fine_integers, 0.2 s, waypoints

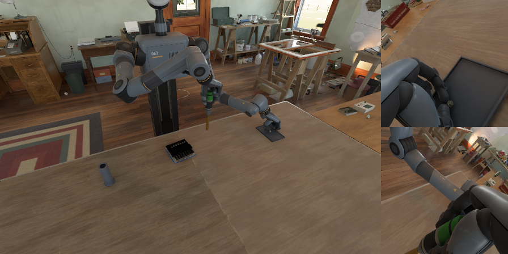R 506 83 297, 0 0 -100, -38 93 0, 27, tips 17 16 124, 25 60 125, 6 59 125, -14 43 56. L 531 504 2, 0 -1 -100, -39 -92 1, 0, tips 17 -37 107, 25 -57 109, 6 -44 75, -13 -40 66. Base. Camera 1181 -288 722, -74 30 -60, 38 92 -2
50625,8308,29696,6005,-30791,2,2660,1698,1632,12384,2462,5965,12530,560,5918,12483,-1356,4279,5608,53091,50389,195,30706,-6272,93,0,1731,-3670,10744,2480,-5650,10875,560,-4399,7499,-1313,-4041,6644,0,0,0

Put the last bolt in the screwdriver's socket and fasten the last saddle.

50602,8308,29808,6006,-30797,16,1213,2027,4726,11580,2362,4462,12014,560,4531,11831,-1345,4283,5601,53073,50386,185,30709,-6281,94,0,1730,-3859,10745,2480,-5142,10877,560,-4403,7472,-1319,-4041,6598,12,-7,3
